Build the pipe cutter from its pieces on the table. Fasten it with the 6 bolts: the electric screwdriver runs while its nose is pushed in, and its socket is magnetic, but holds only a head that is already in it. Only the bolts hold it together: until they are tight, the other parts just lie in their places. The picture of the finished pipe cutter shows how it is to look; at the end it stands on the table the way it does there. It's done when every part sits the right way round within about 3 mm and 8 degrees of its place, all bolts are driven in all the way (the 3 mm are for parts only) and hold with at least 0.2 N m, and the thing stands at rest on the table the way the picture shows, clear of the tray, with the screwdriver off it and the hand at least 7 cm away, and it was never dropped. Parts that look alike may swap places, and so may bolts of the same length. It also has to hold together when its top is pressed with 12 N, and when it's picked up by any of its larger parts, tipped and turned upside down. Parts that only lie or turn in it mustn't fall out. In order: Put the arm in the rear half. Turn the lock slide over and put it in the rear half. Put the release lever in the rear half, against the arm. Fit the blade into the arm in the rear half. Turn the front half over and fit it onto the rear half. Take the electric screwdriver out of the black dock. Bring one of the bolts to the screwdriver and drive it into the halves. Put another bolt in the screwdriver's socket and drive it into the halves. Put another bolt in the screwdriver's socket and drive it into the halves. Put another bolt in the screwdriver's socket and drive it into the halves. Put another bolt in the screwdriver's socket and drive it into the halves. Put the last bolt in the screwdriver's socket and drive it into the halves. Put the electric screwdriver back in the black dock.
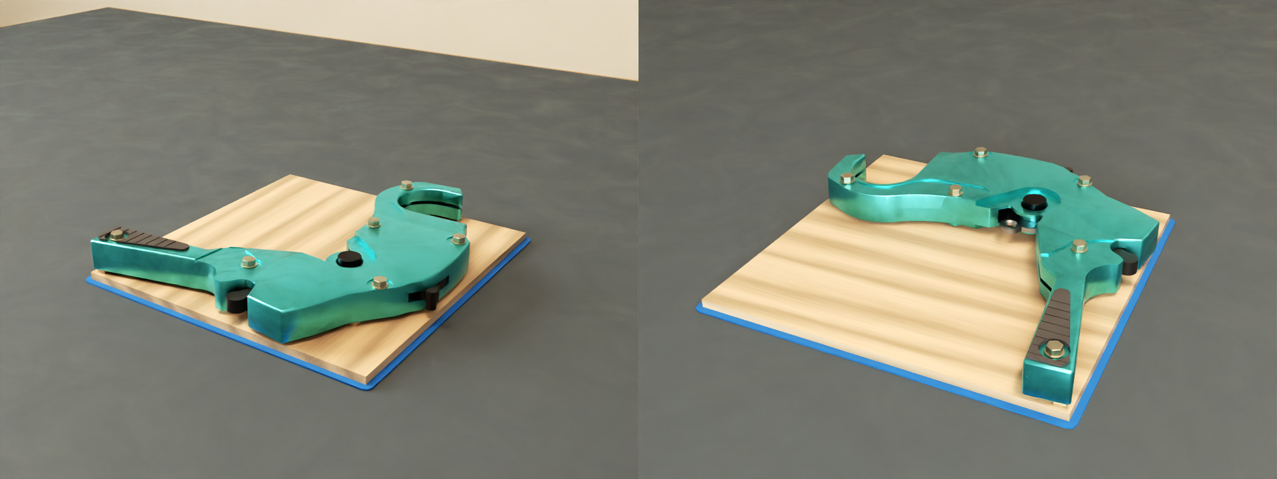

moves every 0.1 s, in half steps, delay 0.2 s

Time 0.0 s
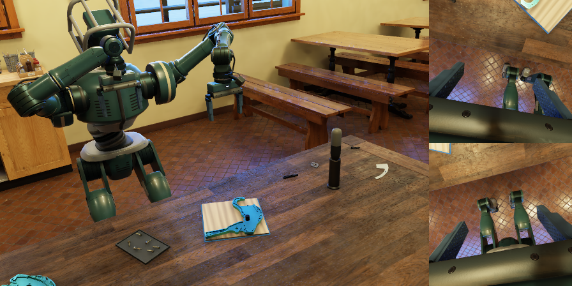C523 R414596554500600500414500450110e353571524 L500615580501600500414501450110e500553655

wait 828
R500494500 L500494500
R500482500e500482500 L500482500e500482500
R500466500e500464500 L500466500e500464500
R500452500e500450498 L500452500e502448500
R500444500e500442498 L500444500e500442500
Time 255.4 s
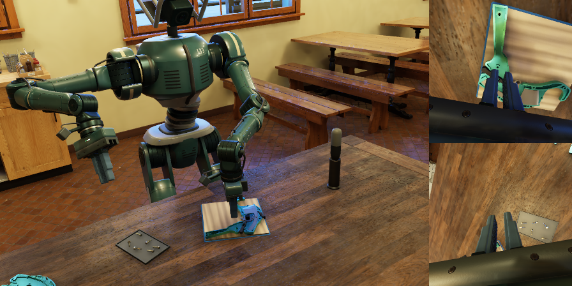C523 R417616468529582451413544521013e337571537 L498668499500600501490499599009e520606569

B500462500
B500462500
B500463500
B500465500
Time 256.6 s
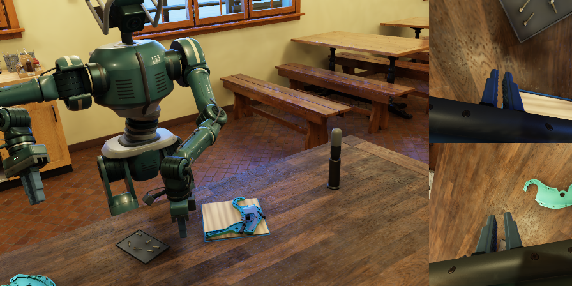C523 R381616447529582451413544521013e303571517 L462668478500600501490499599009e486606549

hold
hold
hold
hold
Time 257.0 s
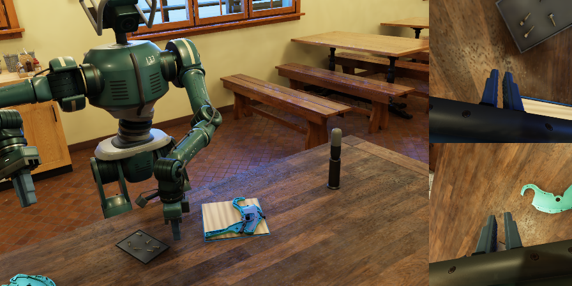C523 R379616446529582451413544521013e301571516 L460668477500600501490499599009e484606548

hold
hold
hold
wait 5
R498504500502504500500
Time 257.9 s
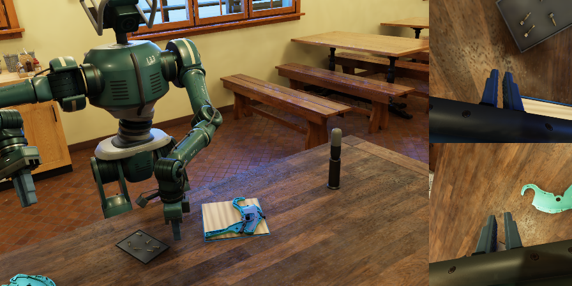C523 R379616446529582451413544521013e301571516 L460668477500600501490499599009e484606548

R496512500506512497500
R492522501513524494500
R486534504521538489500
R485544506525546487500
R483548506527552487500
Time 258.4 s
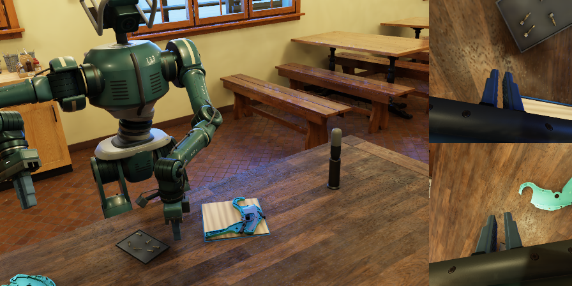C523 R377620447525585454420545539013e302571514 L460668477500600501490499599009e484606548

R482548504529554486504
R484550504529554486500
R484550504527554487512
R480550504527556489500
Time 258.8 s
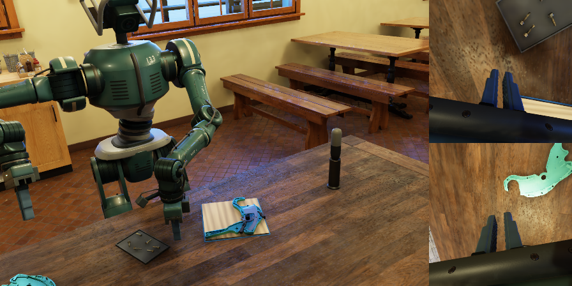C523 R374631448517592464446539575017e304570511 L460668477500600501490499599009e484606548

R478552505525558491508
R480556504523558493500
R483560506522558495511
R483558506520556500500
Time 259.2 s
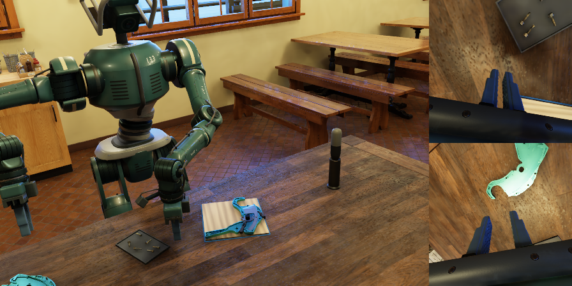C523 R370642449511596476485526596033e307571507 L460668477500600500490500599009e484606548

R485554506518552500515
R487554506516550500500e521500475
R487552506514548502517
R487550506514548502500
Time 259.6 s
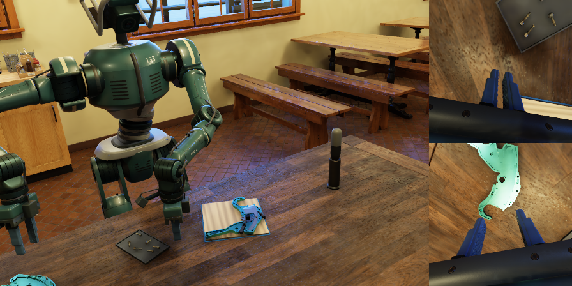C523 R367654450504599487524512596057e311572502 L460668477500600501490499599009e484606548

R487552506516546500514
R491552505514542500500
R492550503510532501500
R496544502506516499500
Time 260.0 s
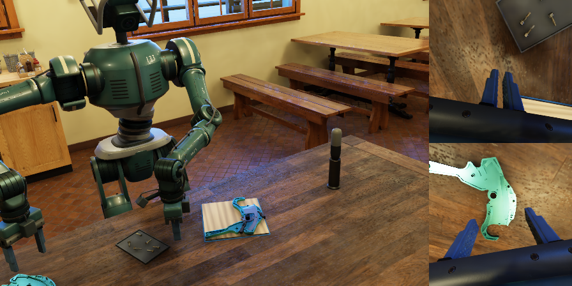C523 R364665451500600498555502584080e316574498 L460668477500600501490499599009e484606548

R498532500
hold
R500502500498500500504
hold
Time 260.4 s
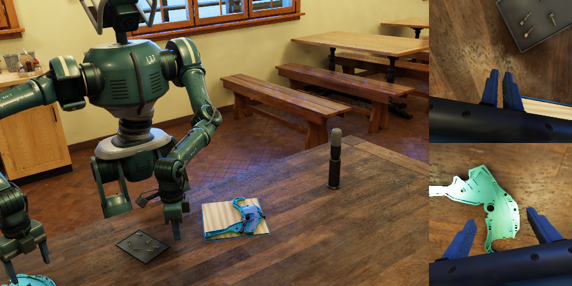C523 R363672451500600501561500580080e319576496 L460668477500600501490499599009e484606548

hold
R500500500500500500497
hold
hold
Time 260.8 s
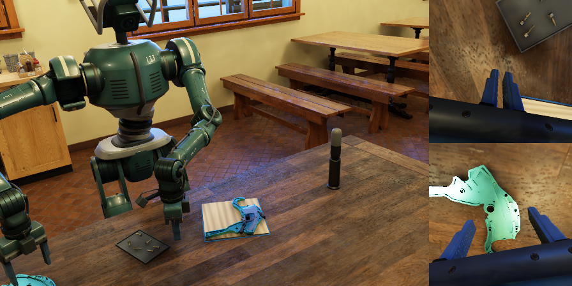C523 R364672451500600500561500579081e319576496 L460668477500600501490499599009e484606548

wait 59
R500500500500500500496
R500512502
R500526502500498502494
R498540504e516508486
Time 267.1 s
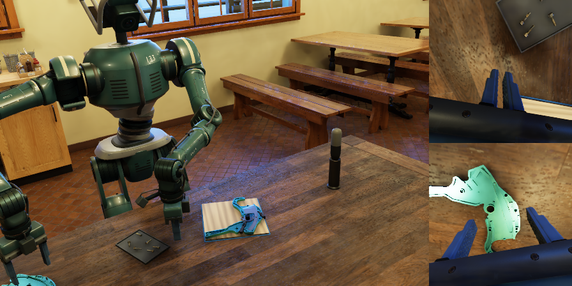C523 R364673451499600500561500580073e319576496 L460668477500600501490499599009e484606548

R496544502
R496536500
R496526500
R498514502
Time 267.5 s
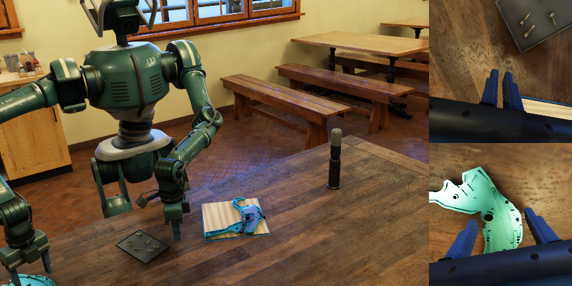C523 R363681452499600500560501580073e322579493 L460668477500600501490499599009e484607548

hold
R500500500
R500500500500500500460
R500500500500500500460
R500500500500500500460
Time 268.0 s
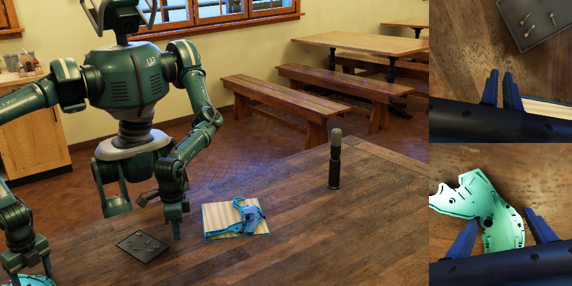C523 R363682452499600500560501580073e323579493 L460668477500600501490499599009e484607548

R500500500500500500460
R500500500500500500490
R500500500500500500490
R500500500500500500490
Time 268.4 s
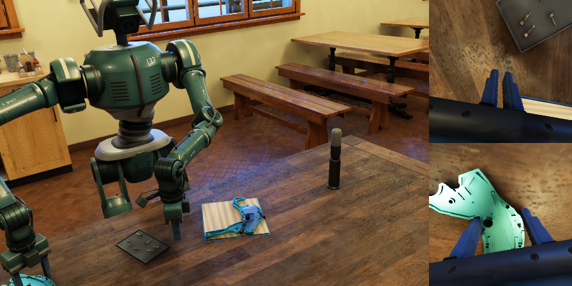C523 R363682452499600500560501580064e323579493 L460668477500600501490499599009e484607548

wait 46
R500490500 L506498499498500502500
R500472498 L514492498497500506500
R500446498 L528484499492498515500
R498420500 L540476499488498522500
R502404504502502500500 L552470500487498526500
R513398508506506497500 L558464497483498530507
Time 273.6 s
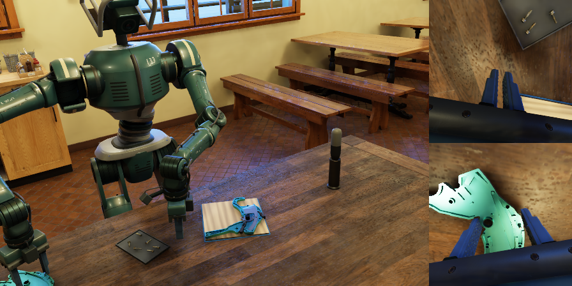C523 R362672452499600500560501580064e318576496 L466665477491599495489504599009e492609552

R530404517511512493500 L558462499482496532500
R549414526517520488500 L557460503482496534509
R565428537522526483500 L551456508480496539500
R578440543528532479500 L544456515481496541510
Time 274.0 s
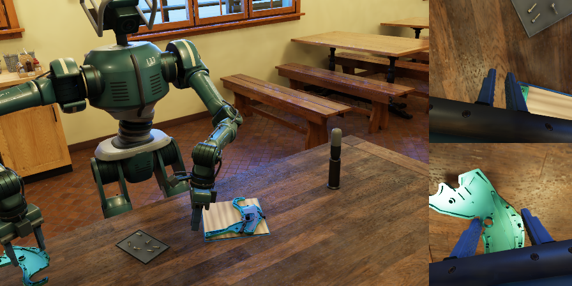C523 R368652455504600507567492574064e314572500 L477657477469593482485513598022e505612561

R586448546529534476500e511488489 L537454520479496541500
R588452546529536476500 L527452523479498541511
R588452546529536476500 L519452528480498539500
R588456548531536476500 L512454533482498538511
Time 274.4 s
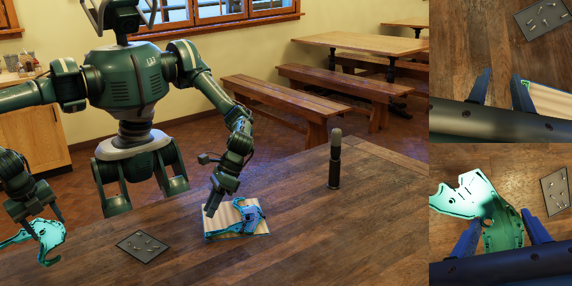C523 R385641465524594524579467552064e316570498 L485647481444576468477523595041e513616573

R586454546531534476500 L505450542481498541500
R582454545530534478500 L502450548481498543511
R578458543530532480500 L495450555481498543500
R578464543532528482500 L485450560481498541510
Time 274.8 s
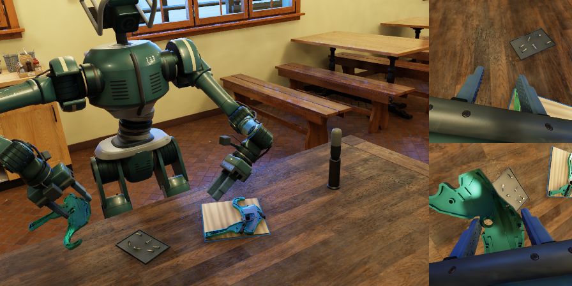C523 R401632474543583534581447525064e317571497 L487638488428555459469528591057e515623586

R573470542534524484500e516498486 L477452563482498538500
R569472540535522486500 L475456561484500534508e484542564
R565474537535520488500e520504483 L473458562484500534500
R565480535535516490500 L473460562486500534503
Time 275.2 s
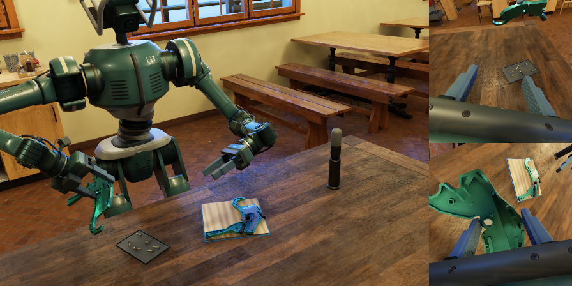C523 R419624484562566543576435491064e320571495 L483627502416524451458530586079e512631600

R564478533535512490500 L469460544487500528500
R560484533537512489500 L460476521492502519500
R560482531535512490500 L462486501495502511500
R560482533535512490500 L471494493
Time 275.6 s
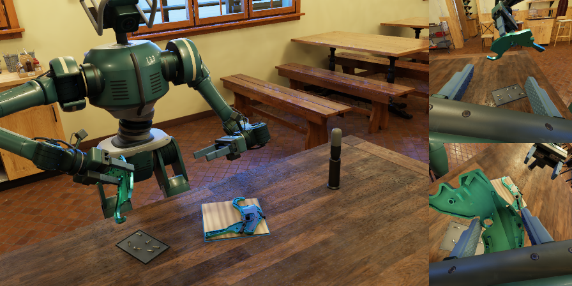C523 R431621491570551551570436469064e326574491 L477620511414504449453529583082e506637610

R560482533537510489500 L483500494
R560482531537510489500e534522484 L494500497
R560482529537512489500 Le502508498
R560482529535512492500
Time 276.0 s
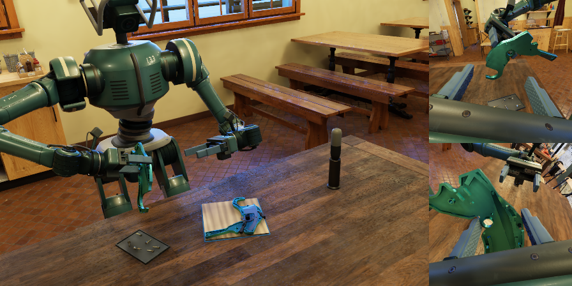C523 R444617497577531556562442446064e333579487 L472618510413501450452529583082e504638609

R560482529537510491500
R560480529535510490500
R551488526531510490500
R539490520525508493500
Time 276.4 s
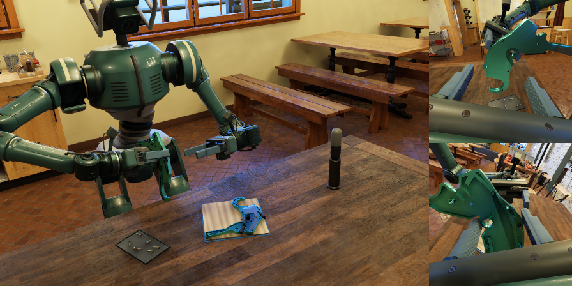C523 R456613504583511555554456428064e340587485 L472618510413501450452529583082e504639608

R524494511516506496500
hold
hold
hold
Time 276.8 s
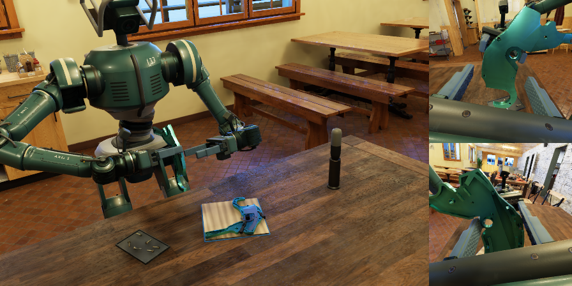C523 R464612507586499551548466419064e344593485 L472618510413501450452529583082e504639608

hold
hold
hold
hold
hold
R500498500502500500500
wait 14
L498500498500500500503
L489500493498498502500
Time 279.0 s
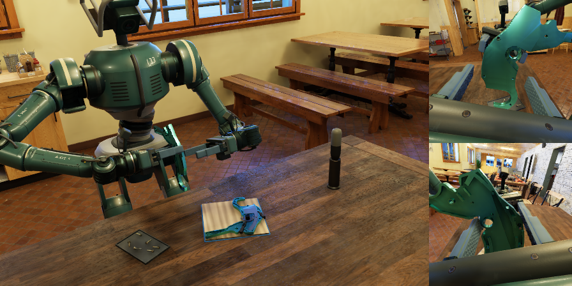C523 R464611507586499551548466419064e344593485 L472618510413501450452529583082e504639608

L478500488498498504493
L470502485498498504500
L468500482498498502500
L470500483
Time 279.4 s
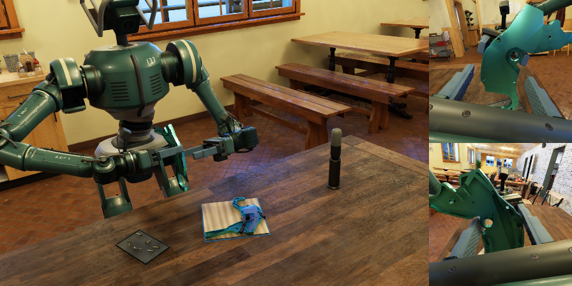C523 R464611507586499551548466419064e344593485 L467619507414498449450529582078e501640607

L478500487
L489500491
hold
hold
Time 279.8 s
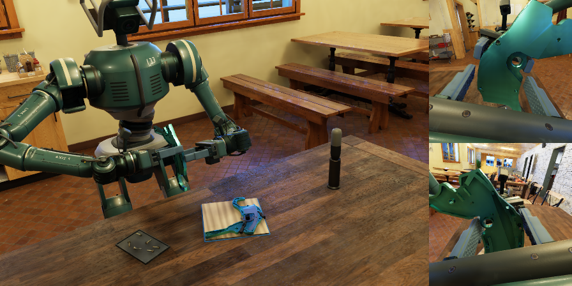C523 R464611507586499551548466419064e344593485 L463619504414498448450529582078e499641605

L500500500500500500460
L500500500500500500460
L500500500500500500460
L500500500500500500460
L500500500500500500490
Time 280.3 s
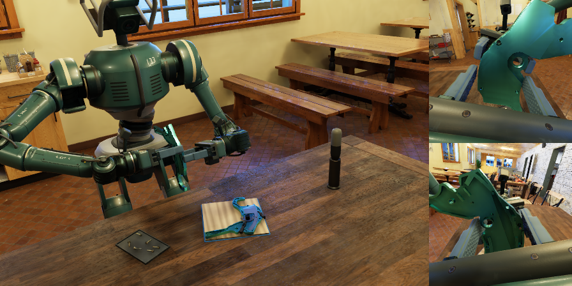C523 R464611507586499551548466419064e344593485 L463619504414498449450529582068e499641604

L500500500500500500490
L500500500500500500490
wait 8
R500500502500500500514
R500500502500500500509
hold
hold
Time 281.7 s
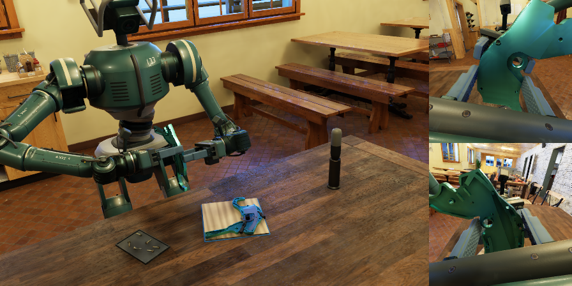C523 R464611507586499551548466419073e344593485 L463619504414498449450529582068e499641604

hold
R494500497
R485500492
R474500485e482486502
R467500480
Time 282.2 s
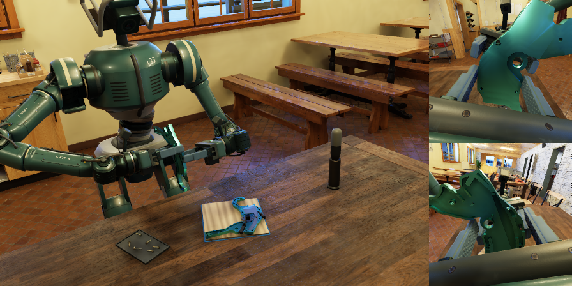C523 R463611507586499551548466419073e342592486 L463619504414498449450529582068e499641604

R467500480
R474500485
R485500494
hold
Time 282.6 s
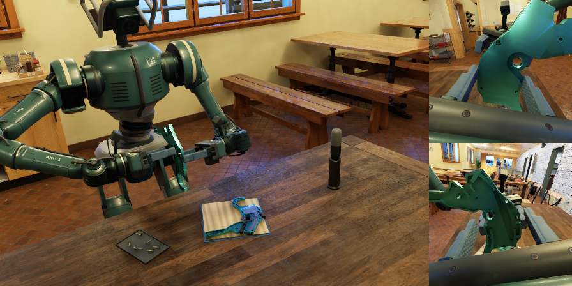C523 R457611503586499551548466419073e338590487 L463619504414498449450529582068e499641604

hold
R500500500
hold
hold
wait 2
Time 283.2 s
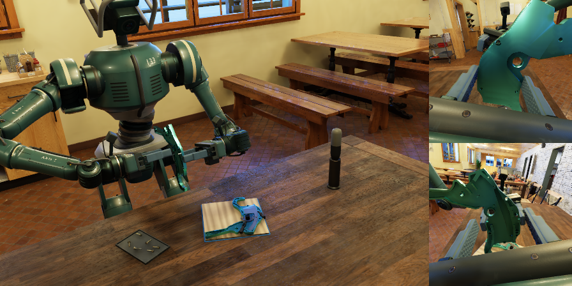C523 R455611502586499551548466419073e337590487 L463619504414498449450529582068e499641604

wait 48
L506504501506498499500
L515510504516494496500
L527522505531490490500
L537532508545488487500
L547538508552486484500
L552544512556486481500
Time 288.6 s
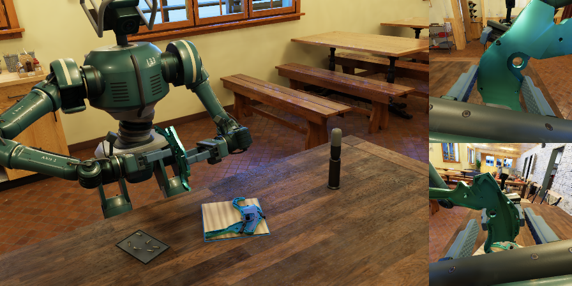C523 R455611502586499551548466419073e337590487 L468623506418514444446515583068e506638608

L554542514558484481500
L552540512558482483500
L554540512558480481500
L558544515556478479500
